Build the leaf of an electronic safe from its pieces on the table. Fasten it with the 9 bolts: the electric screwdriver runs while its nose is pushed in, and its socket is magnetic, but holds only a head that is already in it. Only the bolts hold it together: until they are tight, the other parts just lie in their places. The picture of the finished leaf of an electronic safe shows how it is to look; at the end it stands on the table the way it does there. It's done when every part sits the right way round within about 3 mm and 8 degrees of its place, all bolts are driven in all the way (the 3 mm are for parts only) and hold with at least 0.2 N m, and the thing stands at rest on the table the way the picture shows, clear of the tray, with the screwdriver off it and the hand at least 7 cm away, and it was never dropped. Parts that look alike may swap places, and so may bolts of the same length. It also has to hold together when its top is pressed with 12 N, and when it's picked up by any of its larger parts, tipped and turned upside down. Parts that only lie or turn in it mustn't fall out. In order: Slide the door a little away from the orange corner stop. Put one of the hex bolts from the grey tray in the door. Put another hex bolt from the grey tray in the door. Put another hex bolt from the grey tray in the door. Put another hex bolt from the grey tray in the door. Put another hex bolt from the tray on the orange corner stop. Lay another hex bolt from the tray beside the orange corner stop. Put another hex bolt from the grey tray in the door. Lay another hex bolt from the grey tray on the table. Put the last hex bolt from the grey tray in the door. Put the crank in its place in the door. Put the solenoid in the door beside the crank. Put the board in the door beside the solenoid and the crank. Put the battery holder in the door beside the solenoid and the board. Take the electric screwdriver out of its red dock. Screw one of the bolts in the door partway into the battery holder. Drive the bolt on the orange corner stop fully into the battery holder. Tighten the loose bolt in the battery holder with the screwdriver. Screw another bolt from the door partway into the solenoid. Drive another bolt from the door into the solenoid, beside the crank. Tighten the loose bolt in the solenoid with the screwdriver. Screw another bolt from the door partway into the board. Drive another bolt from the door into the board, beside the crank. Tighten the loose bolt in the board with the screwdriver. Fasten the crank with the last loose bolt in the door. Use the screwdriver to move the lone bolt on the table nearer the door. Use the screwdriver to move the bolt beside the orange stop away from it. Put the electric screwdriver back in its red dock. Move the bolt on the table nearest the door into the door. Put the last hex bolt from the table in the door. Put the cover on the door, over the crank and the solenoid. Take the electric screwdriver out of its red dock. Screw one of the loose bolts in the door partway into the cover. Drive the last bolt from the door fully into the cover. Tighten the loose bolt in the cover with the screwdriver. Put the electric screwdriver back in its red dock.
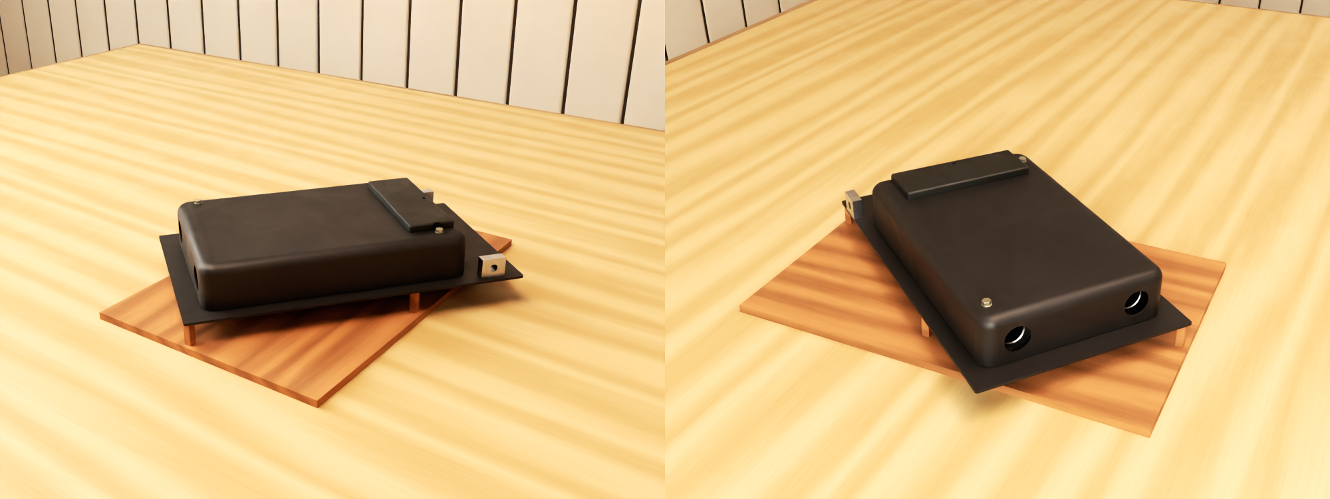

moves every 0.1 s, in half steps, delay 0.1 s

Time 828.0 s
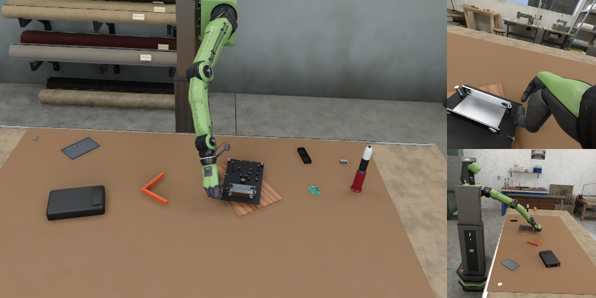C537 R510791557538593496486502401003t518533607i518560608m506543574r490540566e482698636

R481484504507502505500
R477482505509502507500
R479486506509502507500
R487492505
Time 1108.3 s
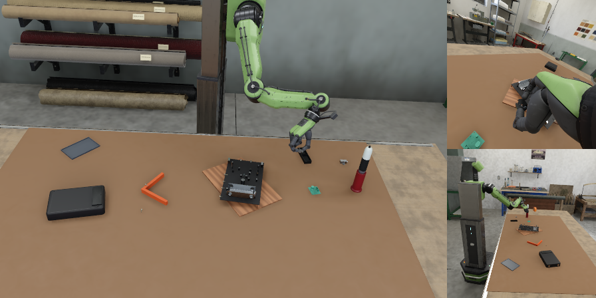C537 R585758589503596471412488454012t517528607i518566608m507545563r490543556e540720647

R524496515501494496500 B500500483
R515496512501496498500 B500500471
R486500493499504504500 B500500460
R471502484499506504500 B500500465
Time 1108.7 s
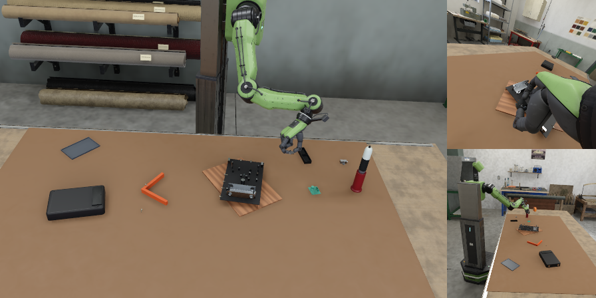C537 R576757587502596471410489458012t517528607i518566608m507545563r490543556e533720646

R493502496500502500500 B500500480
R524498512501494496500 B500500485
B500500476
R496498499500502502500 B500500463
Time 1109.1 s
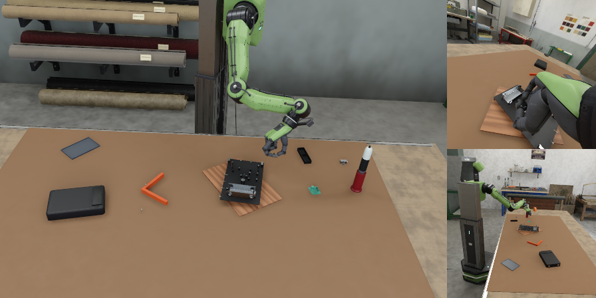C537 R561758582500596471407489466012t517528607i518566608m507545563r490543556e525720646

R472502488499506504500 B500500462
R481502492 B500500475
R513498506500496498500 B500500485
R531496512501494496500 B500500481
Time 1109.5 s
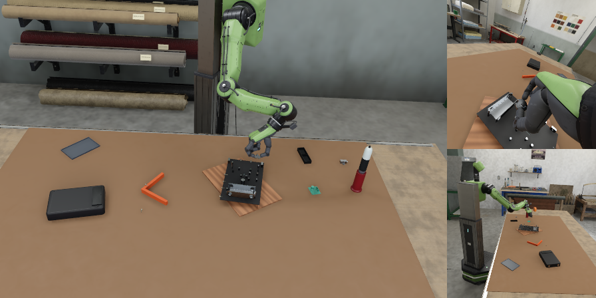C537 R542758578495596471404488477012t517528607i518566608m507545563r490543556e513720645

R509498505500498500500 B500500467
R479502493500506504500 B500500461
R473504491 B500500469
R506500500500498498500
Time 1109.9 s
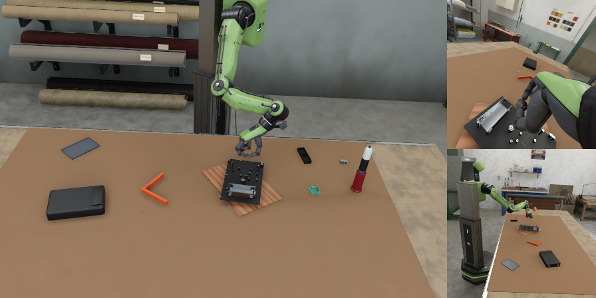C537 R526758577493596472402488485012t517528607i518566608m507545563r490543556e502720647

R540494510500490494500
R550492514502488492500
R534496509502492494500
R514498503
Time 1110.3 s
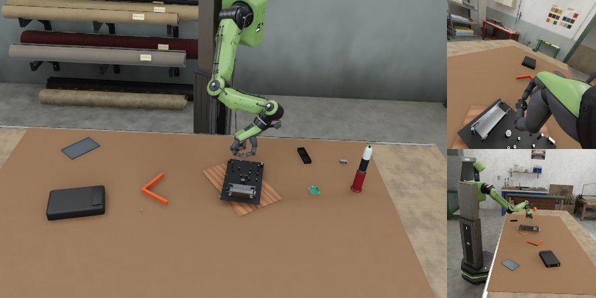C537 R530757579497596472402491481012t517528607i518566608m507545563r490543556e504721647

hold
hold
hold
hold
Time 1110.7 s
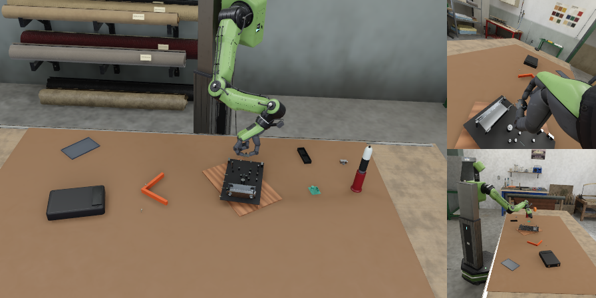C537 R532757579499596473402493480012t517528607i518566608m507545563r490543556e505721647

hold
hold
hold
hold
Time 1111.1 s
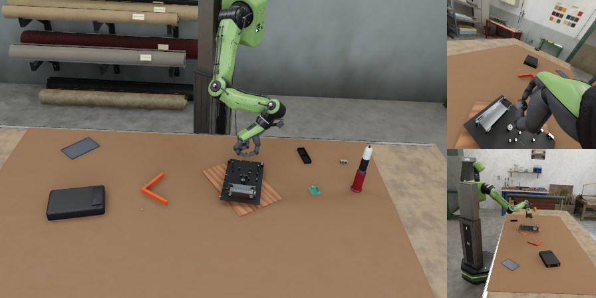C537 R532757579499596473402493480012t517528607i518566608m507545563r490543556e505721647

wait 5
Rt500510495
hold
hold
hold
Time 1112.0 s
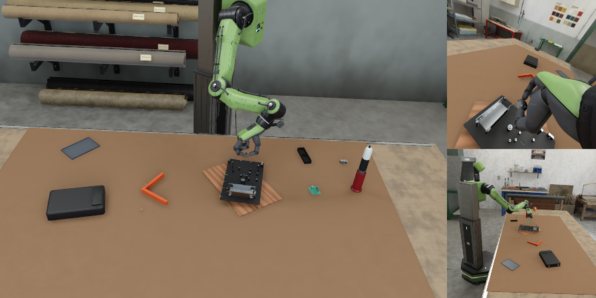C537 R532757579499596473402493480012t517528607i518566608m507545563r490543556e505721647

hold
hold
hold
hold
hold
hold
hold
hold
hold
Rt501510496
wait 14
R500508498502502500500
R498526496506506498500
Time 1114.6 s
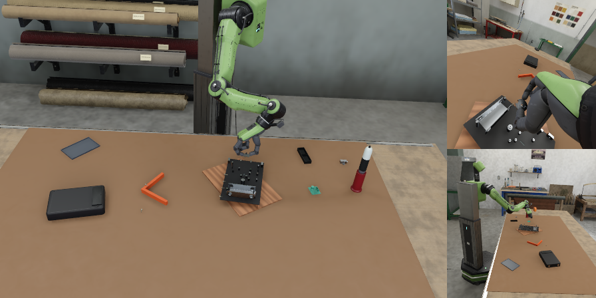C537 R532757579499596473402493480012t517528607i518566608m507545563r490543556e505721647

R498548494512510498500
R498566494514514497500
R498570500514514497500
R498564506512512496500
